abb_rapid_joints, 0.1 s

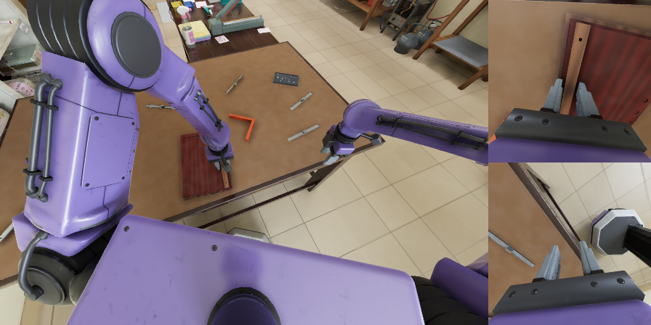R joints 120 49 48 109 -55 -79 -26, 480 -230 111, 0 0 -100, -99 -16 0, 38. L joints 136 -8 11 118 0 -20 47, 415 160 27, 0 0 -100, -39 92 0, 30. Torso joints 703. Base. Camera 114 12 640, 47 9 -88, 19 -98 0
T_ROB_R: MoveAbsJ [119.7,48.9,48.2,109.0,-54.6,-79.2,-26.3], vmax, fine, tool0;
T_ROB_R: g_MoveTo 38.5;
T_ROB_L: MoveAbsJ [136.1,-8.1,10.8,117.7,-0.5,-20.5,47.1], vmax, fine, tool0;
T_ROB_L: g_MoveTo 29.5;
Set_torso [702.6];
Set_base [0.0,0.0,0.0];

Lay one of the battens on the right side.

T_ROB_R: MoveAbsJ [122.0,47.9,44.7,109.4,-54.2,-76.5,-9.2], vmax, fine, tool0;
T_ROB_L: MoveAbsJ [136.9,-8.1,11.0,118.0,-0.3,-20.9,47.2], vmax, fine, tool0;
